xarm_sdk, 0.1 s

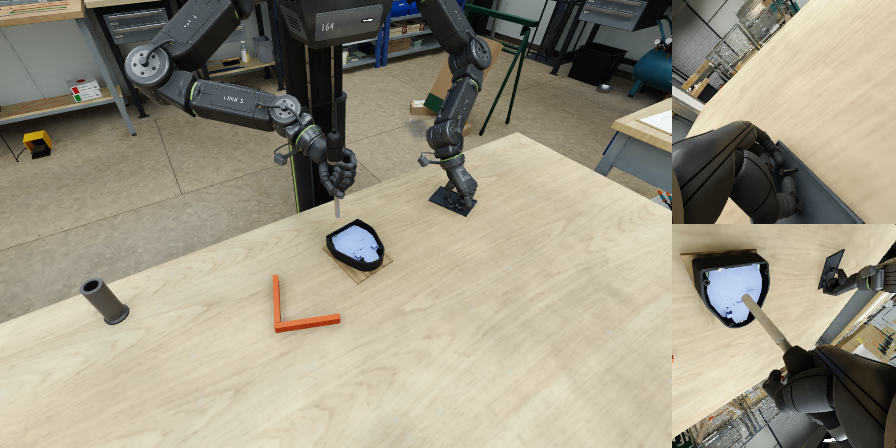R 509 -241 212, 94 -28 -20, 17 88 -44, 0, tips 34 50 88, 16 29 62, 5 29 61, -8 26 59, -19 28 55. L 495 132 0, 1 0 -100, -99 -13 -1, 7, tips 14 -25 90, 15 -53 91, 5 -37 62, -8 -34 55, -18 -33 50. Base. Camera 946 -495 617, -63 34 -70, 49 87 -1
right.set_servo_cartesian([508.7, -240.8, 211.6, -114.6, 61.4, -128.5])
right.set_gripper_position(0)
right.move_thumb(33.8, 49.8, 88.0)
right.move_index(16.4, 28.8, 61.5)
right.move_middle(4.6, 28.9, 61.4)
right.move_ring(-7.5, 25.7, 59.0)
right.move_little(-19.3, 27.9, 55.3)
left.set_servo_cartesian([494.9, 131.5, 0.1, -179.4, -0.2, -82.8])
left.set_gripper_position(74)
left.move_thumb(14.5, -25.4, 90.2)
left.move_index(14.7, -53.4, 91.1)
left.move_middle(5.1, -36.6, 62.3)
left.move_ring(-8.0, -33.6, 55.3)
left.move_little(-17.6, -33.0, 49.9)
base.move(0.0, 0.0, 0.0)

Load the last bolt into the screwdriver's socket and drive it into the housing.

right.set_servo_cartesian([509.0, -240.5, 211.8, -115.1, 61.3, -129.0])
right.move_thumb(28.6, 61.4, 82.1)
right.move_index(15.6, 35.8, 42.7)
right.move_middle(5.5, 34.8, 41.7)
right.move_ring(-7.7, 33.8, 38.2)
right.move_little(-17.4, 32.7, 37.3)
left.set_servo_cartesian([494.9, 131.4, -0.6, -179.5, -0.2, -82.8])
left.set_gripper_position(73)
left.move_thumb(14.4, -26.8, 91.2)
left.move_index(14.8, -51.8, 92.1)
left.move_middle(5.6, -36.8, 62.2)
left.move_little(-17.4, -33.0, 49.2)
